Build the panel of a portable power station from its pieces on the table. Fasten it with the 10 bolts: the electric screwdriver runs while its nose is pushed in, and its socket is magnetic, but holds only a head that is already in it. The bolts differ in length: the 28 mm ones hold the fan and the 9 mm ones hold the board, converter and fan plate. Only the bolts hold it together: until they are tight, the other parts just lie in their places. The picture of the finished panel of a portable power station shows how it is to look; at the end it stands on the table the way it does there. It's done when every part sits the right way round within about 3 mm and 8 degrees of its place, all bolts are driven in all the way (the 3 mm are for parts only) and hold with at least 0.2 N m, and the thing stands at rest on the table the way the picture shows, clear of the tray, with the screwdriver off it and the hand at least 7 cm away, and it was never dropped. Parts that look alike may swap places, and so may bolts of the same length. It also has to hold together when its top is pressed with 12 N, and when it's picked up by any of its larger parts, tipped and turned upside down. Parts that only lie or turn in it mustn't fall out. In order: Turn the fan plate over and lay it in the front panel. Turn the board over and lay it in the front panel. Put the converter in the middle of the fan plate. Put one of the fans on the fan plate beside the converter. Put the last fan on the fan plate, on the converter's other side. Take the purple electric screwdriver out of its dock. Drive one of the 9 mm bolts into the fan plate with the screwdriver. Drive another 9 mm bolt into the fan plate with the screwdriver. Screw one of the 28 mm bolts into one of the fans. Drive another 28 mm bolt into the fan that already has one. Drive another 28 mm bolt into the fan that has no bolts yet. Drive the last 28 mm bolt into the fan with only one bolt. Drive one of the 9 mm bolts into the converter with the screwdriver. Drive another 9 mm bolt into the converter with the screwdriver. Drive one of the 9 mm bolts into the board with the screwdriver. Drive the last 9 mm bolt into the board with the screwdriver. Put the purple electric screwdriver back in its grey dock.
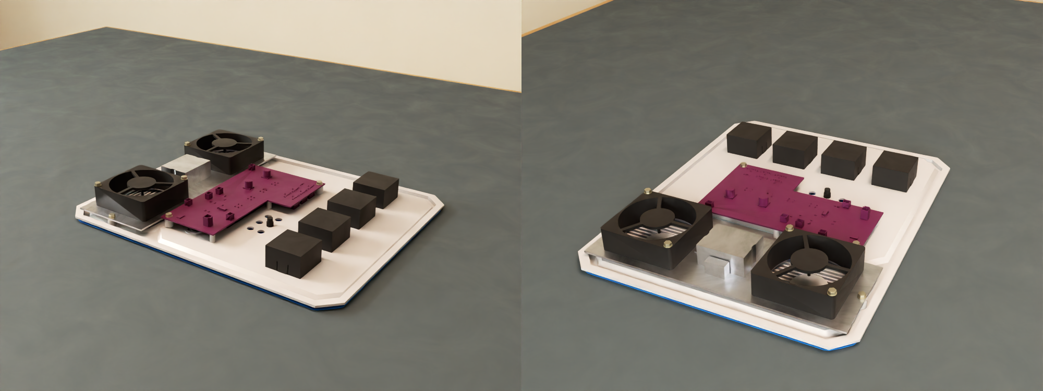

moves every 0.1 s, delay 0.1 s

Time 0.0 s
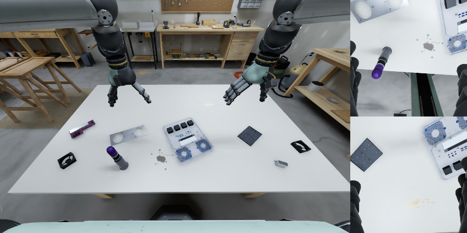C547 R576579346500600499400500501126t500425645i523574647m500574647r477574647e604494276 L455581347500600500600500499126t500576645i523426647m500426647r477426647e404504293 E500547

R500499499 L500499499
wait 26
E500509
E501529
E501549
E501554
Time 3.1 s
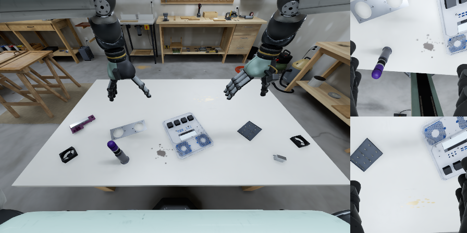C553 R576577347500600499400500501126t500425645i523574647m500574647r477574647e604492276 L455579348500600500600500499126t500576645i523426647m500426647r477426647e405502294 E500552

E500540
hold
hold
hold
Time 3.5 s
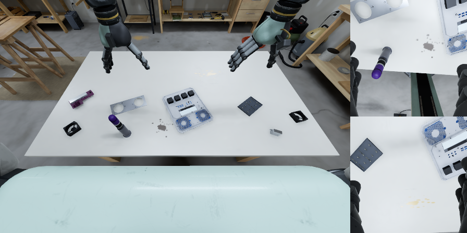C561 R576574348500600499400500501126t500425645i523574647m500574647r477574647e604489278 L455576350500600500600500499126t500576645i523426647m500426647r477426647e405499296 E500560

hold
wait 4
R499496498 L499497498
R499490498e498491502 L499490498e501491501
R500482499e499483503 L500482499e501483502
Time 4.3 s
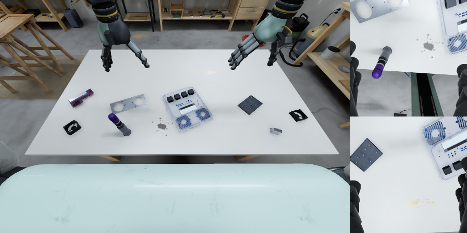C561 R576573348500600499400500501126t500425645i523574647m500574647r477574647e604489277 L455575350500600500600500499126t500576645i523426647m500426647r477426647e405499296 E500560

R500476499e499476504 L500476499e501476503
R500473498e499473503 L500473498e501473502
R500469499e499469503 L500469499e501469502
R500468499e500467505 L500468499e500468504
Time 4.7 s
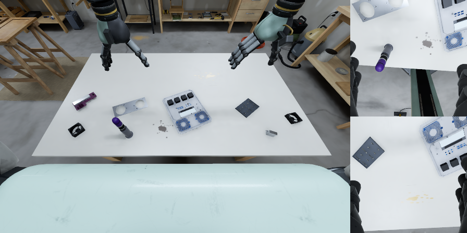C561 R576572348500600499400500501126t500425645i523574647m500574647r477574647e603488277 L455574350500600500600500499126t500576645i523426647m500426647r477426647e405498295 E500560

R499469499e501466506 L500469499e499467505
R499472499e503467507 L499472499e498469506
R500477499e504470507 L499478498e497473508
R500484499e504476507 L500485499e496479508
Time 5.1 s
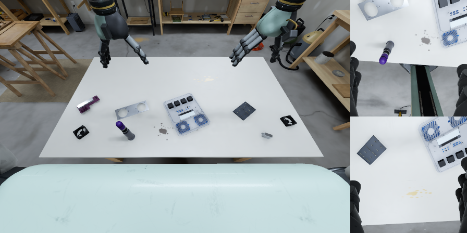C561 R576570348500600500400500501126t500425645i523574647m500574647r477574647e603487277 L455572350500600500600500499126t500576645i523426647m500426647r477426647e406497295 E500560

R499492499e504485507 L500493499e497488508
R499498499
hold
hold
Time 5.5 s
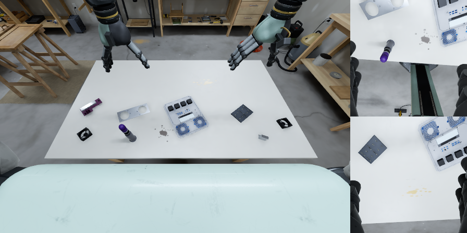C561 R576574348500600499400500501126t500425645i523574647m500574647r477574647e604489278 L455576350500600500600500499126t500576645i523426647m500426647r477426647e405500296 E500560

L500497498
hold
hold
hold
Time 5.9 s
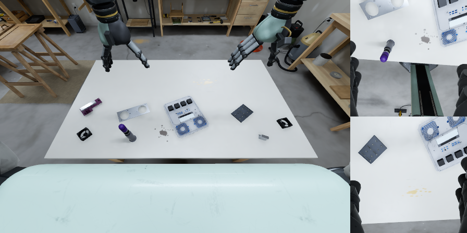C561 R576574348500600499400500501126t500425645i523574647m500574647r477574647e604489278 L455576350500600500600500499126t500576645i523426647m500426647r477426647e405499296 E500560

hold
hold
R500499498
hold
hold
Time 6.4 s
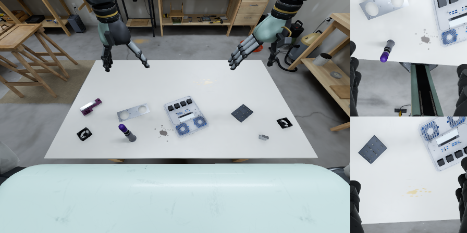C561 R576574348500600499400500501126t500425645i523574647m500574647r477574647e604489278 L455576350500600500600500499126t500576645i523426647m500426647r477426647e405499296 E500560

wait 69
R503498498
R507497498501502500500
R511497497501503500500
R514496496501503499500
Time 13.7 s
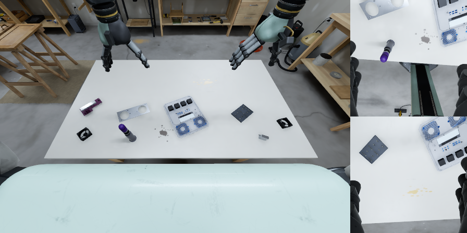C561 R578573348500600500400500503126t500425645i523574647m500574647r477574647e606489276 L455576350500600500600500499126t500576645i523426647m500426647r477426647e405499296 E500560

R518495495501504499500e504497492
R522495494502506500500
R525494492502506500500
R529494490502507500500e508498486
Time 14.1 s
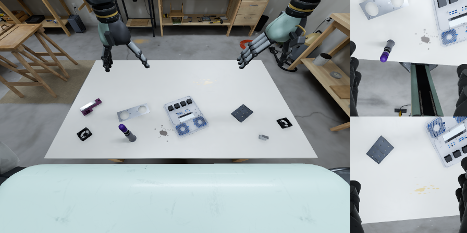C561 R587572346500600502401500510126t500425645i523574647m500574647r477574647e610489271 L455576350500600500600500499126t500576645i523426647m500426647r477426647e405499296 E500560

R531495489502508500500
R533495487502508500500
R535496484502509500500e512501481
R535498482501510501500
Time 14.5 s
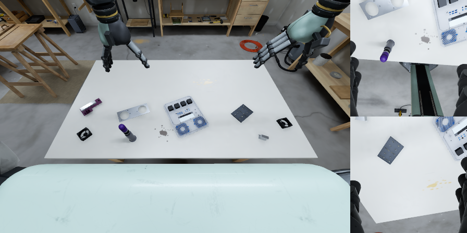C561 R601570341500600505402499522126t500425645i523574647m500574647r477574647e616489261 L455576350500600500600500499126t500576645i523426647m500426647r477426647e405499296 E500560

R535501479501510502500e514504478
R535503477501510503500
R534506476501510503500e516509476
R533510474501510504500
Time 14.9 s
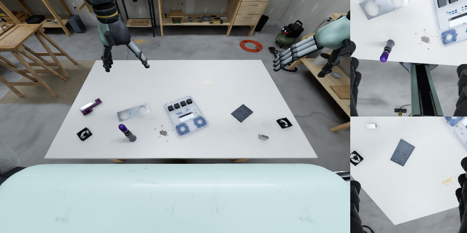C561 R617571332497600507407495537126t500425645i523574647m500574647r477574647e623493250 L455576350500600500600500499126t500576645i523426647m500426647r477426647e405499296 E500560

R529513473500510504500e517514476
R525517472500509505500
R520521472499508506500e516519478
R515525473499508508500
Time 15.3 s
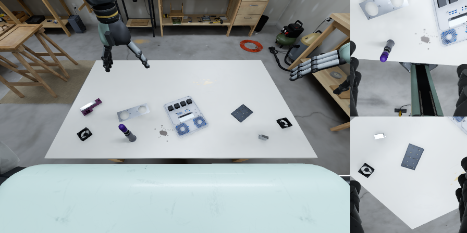C561 R629578321490599509414487549126t500425645i523574647m500574647r477574647e631501238 L455576350500600500600500499126t500576645i523426647m500426647r477426647e404500296 E500560

R510529474498507509500
R504533476498506509500
R498535478498505509500
R492534481498503509500e513530490
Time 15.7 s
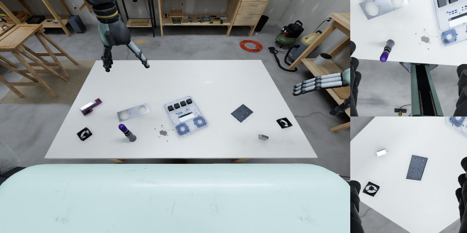C561 R632592310477597508422477558126t500425645i523574647m500574647r477574647e638514229 L455576350500600500600500499126t500576645i523426647m500426647r477426647e404499297 E500560

R487533484498501509500e512532494
R486529489499499507500e510531496
R488525493500498506500e509529498
R489521495501498505500e508527499
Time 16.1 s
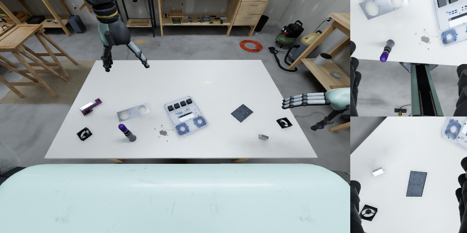C561 R627605305465593507426468559126t500425645i523574647m500574647r477574647e643527226 L455576350500600500600500499126t500576645i523426647m500426647r477426647e404499296 E500560

R489518498502497504500e506526500
R488517500502495503500e505525503
R485517501502495503500e505525506
R484515503502494503500e504522508
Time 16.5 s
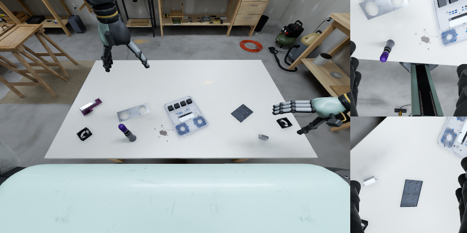C561 R622614305459591507425462554126t500425645i523574647m500574647r477574647e645538226 L455576350500600500600500499126t500576645i523426647m500426647r477426647e404499297 E500560

R483514505502493502500e503520511
R482514505502493501500e502520512
R481510508502492501500
R482509507502492501500e501515516
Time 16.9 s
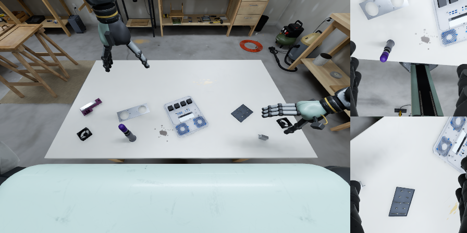C561 R615621307455589505421458545126t500425645i523574647m500574647r477574647e646545231 L455576350500600500600500499126t500576645i523426647m500426647r477426647e404499296 E500560

R483508507502492500500
R483506508503491499500
R484505508502491498500
R486504508502491497500
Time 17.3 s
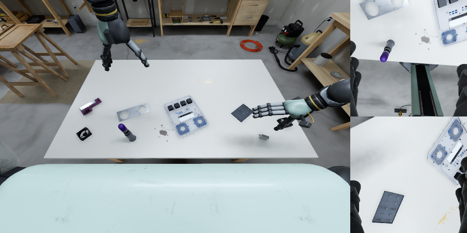C561 R608624311455589502416457532126t500425645i523574647m500574647r477574647e646549238 L455575350500600500600500499126t500576645i523426647m500426647r477426647e405499296 E500560

R487502508502491497500e498502520
R489500508503490496500
R491500508503491495500e498496519
R493499506502492495500e497495518 Le502503500
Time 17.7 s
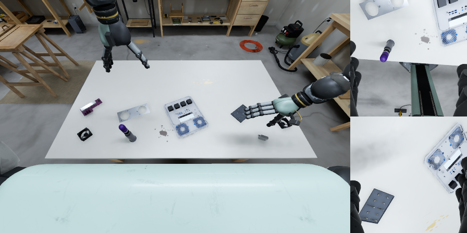C561 R603627315460592499410461518126t500425645i523574647m500574647r477574647e646551245 L455577350500600500600500499126t500576645i523426647m500426647r477426647e404500297 E500560

R496497506502492495500
R498490508502490493500e497489518
R500487509503489491500
R503491508503490490500e496482518
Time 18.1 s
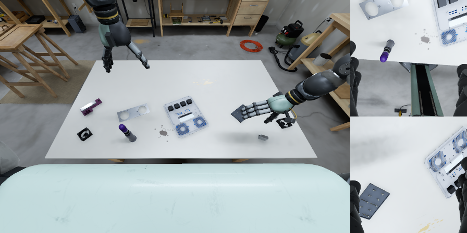C561 R602627318466594497406466508126t500425645i523574647m500574647r477574647e645549251 L455577350500600500600500499126t500576645i523426647m500426647r477426647e404500297 E500560

R503492506502493493500 Le502503500
R504493504501494494500e496486510
R506493503501495493500
R508490504502495492500e496478509
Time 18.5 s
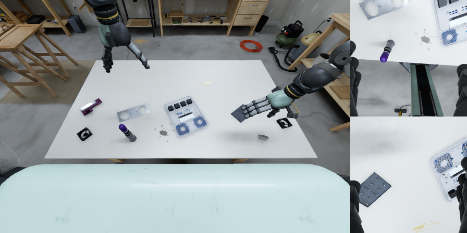C561 R605623321477597497403477497126t500425645i523574647m500574647r477574647e644542255 L455576350500600500600500499126t500576645i523426647m500426647r477426647e404499296 E500560

R508492502502496493500
R508491503502496494500e496486505
R508492502501496495500
R508491502501497494500e497487505
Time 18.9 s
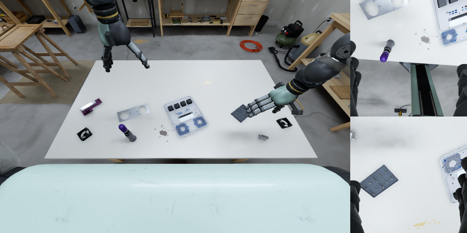C561 R609619323487599498401487489126t500425645i523574647m500574647r477574647e642536256 L455575350500600500600500499126t500576645i523426647m500426647r477426647e405499296 E500560

R508493500501498495500
R507493500501498495500e497488504
R507493500501498496500
R506493500501499496500e497489503
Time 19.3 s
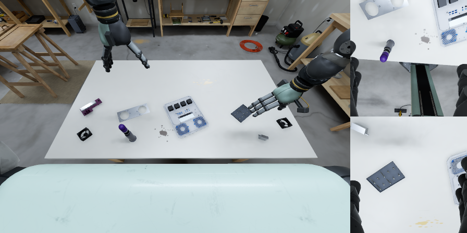C561 R613617323494600499401494486126t500425645i523574647m500574647r477574647e642533257 L455576350500600500600500499126t500576645i523426647m500426647r477426647e404500296 E500560

R505495499500499497500
R504495500500499497500
R503496499
R502496499501500499500
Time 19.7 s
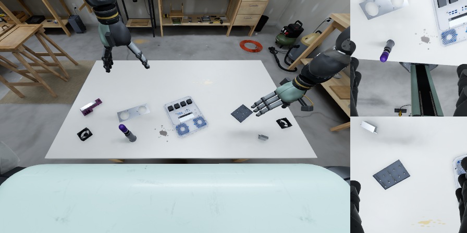C561 R615616324499600499401498484126t500425645i523574647m500574647r477574647e641532257 L455577350500600500600500499126t500576645i523426647m500426647r477426647e404500296 E500560

R500498499501500499500e498495501
hold
R499498499
hold
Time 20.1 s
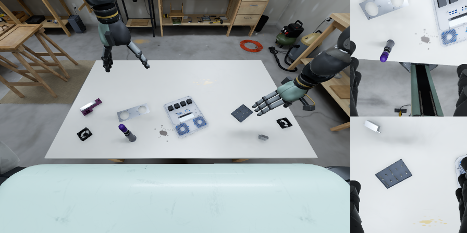C561 R616615324500600500401499484126t500425645i523574647m500574647r477574647e641530257 L455576350500600500600500499126t500576645i523426647m500426647r477426647e404499296 E500560

hold
hold
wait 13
B500502500
B500508500
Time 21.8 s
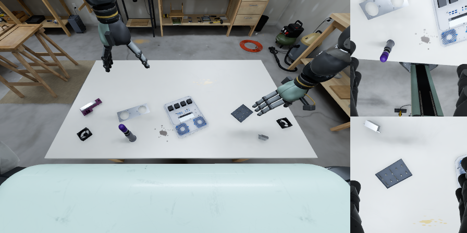C561 R616615324499600500401499484126t500425645i523574647m500574647r477574647e641530257 L455576350499600500600501499126t500576645i523426647m500426647r477426647e404500296 E500560

B499517500
B498526500
B498534500
B498542499
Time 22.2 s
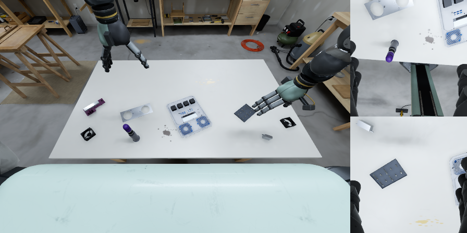C561 R615615324499600500401499484126t500425645i523574647m500574647r477574647e640530257 L454576350499600500600501499126t500576645i523426647m500426647r477426647e402500296 E500560

B497549499
B497554500
B497559500
B497564499
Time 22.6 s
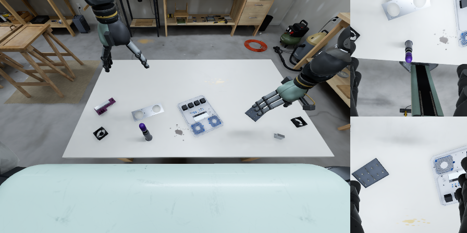C561 R615615324499600500401499484126t500425645i523574647m500574647r477574647e640530257 L455576350499600500600501499126t500576645i523426647m500426647r477426647e403500296 E500560

B496567499
B496568500
B496569500
B497568499
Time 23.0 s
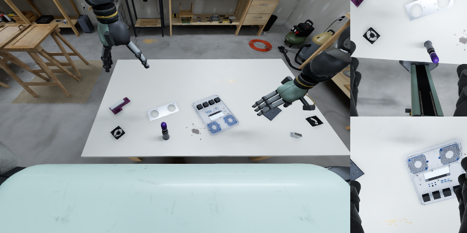C561 R616615324500600500401500484126t500425645i523574647m500574647r477574647e645530257 L455576350500600500600500499126t500576645i523426647m500426647r477426647e408500296 E500560

B497567499
B496564499
B496560500
B497555500
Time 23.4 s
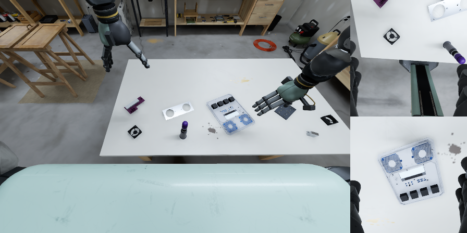C561 R616615324500600500401499484126t500425645i523574647m500574647r477574647e641530257 L455576350500600500600500499126t500576645i523426647m500426647r477426647e405499296 E500560

B498548500
B498541499
B498534499
B498526500
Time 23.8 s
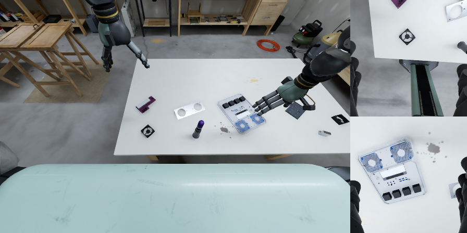C561 R616615324500600500401500484126t500425645i523574647m500574647r477574647e642530257 L455576350500600500600500499126t500576645i523426647m500426647r477426647e405500296 E500560

R502500498 B499517500
B499508500
hold
hold
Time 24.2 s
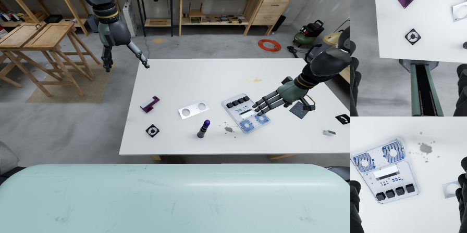C561 R616615324500600500401500484126t500425645i523574647m500574647r477574647e642530257 L455576350500600500600500499126t500576645i523426647m500426647r477426647e405500296 E500560

hold
hold
hold
hold
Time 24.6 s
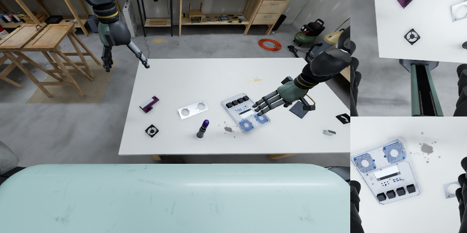C561 R616615324499600500401499484126t500425645i523574647m500574647r477574647e641530257 L455576350500600500600500499126t500576645i523426647m500426647r477426647e404500296 E500560

hold
hold
hold
hold
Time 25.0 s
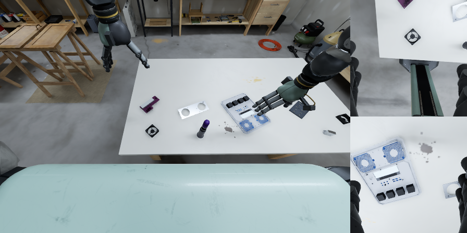C561 R616615324499600500401499484126t500425645i523574647m500574647r477574647e641530257 L455576350500600500600500499126t500576645i523426647m500426647r477426647e404500296 E500560

hold
hold
hold
hold
hold
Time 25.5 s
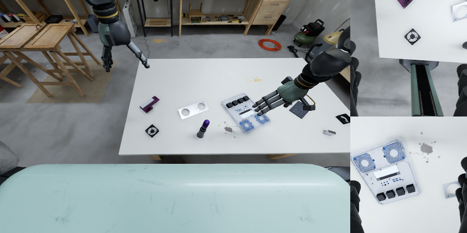C561 R616615324499600500401499484126t500425645i523574647m500574647r477574647e641530257 L455576350500600500600500499126t500576645i523426647m500426647r477426647e404500296 E500560

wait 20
R496501501500502500500t500504500i500496500m500496500r500496500
R492504504500504500500t500507500i500493500m500493500r500493500
R486508509500507500500t500510500i500490500m500490500r500490500
R481512513501510500500t500510500i500490500m500490500r500490500
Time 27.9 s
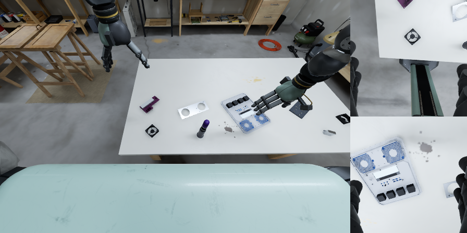C561 R614617326499600500401499489120t500430645i523568647m500568647r477568647e640529261 L455576350500600500600500499126t500576645i523426647m500426647r477426647e404500296 E500560

R476517518501513500500t500508500i500499500m500499500r500499500e489499528
R470521522501516500500t500505502i500498501m500498501r500498501
R466524525500518500500t500515502i500492501m500492501r500492501
R464524526501518501500t500525502i500485502m500485502r500485502e479509540
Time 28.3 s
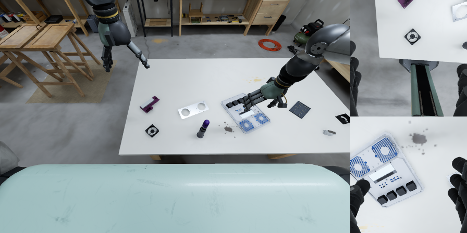C561 R603625335500600500401500510106t500438646i523562648m500562648r477562648e633528275 L455576350500600500600500499126t500576645i523426647m500426647r477426647e404500296 E500560

R463525526501518501500t500526500i500485501m500485501r500485501
R466525524501519501500t500520498i500489500m500489500r500489500
R466524524501519501500t500483497i500508498m500508498r500508498
R465525524501518501500i500511498m500511498r500511498
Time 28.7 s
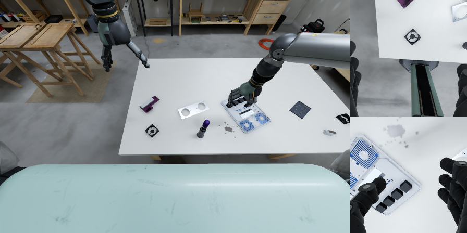C561 R588636346500600500407500538065t500463647i523546648m500546648r477546648e623533291 L455576350500600500600500499126t500576645i523426647m500426647r477426647e404499296 E500560

R465526525502518500500
R466526524502518500500t500491498
R466525523501518501500
R467523524501518501500
